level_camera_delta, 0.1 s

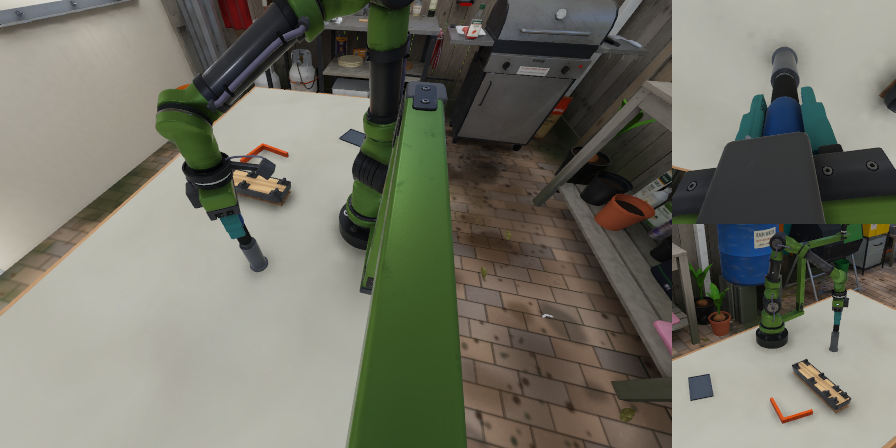R -209 365 287, -5 100 -2, -39 0 92, 35. Camera 540, 0 78 62, 100 0 0

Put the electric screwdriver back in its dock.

R501501500500500500465
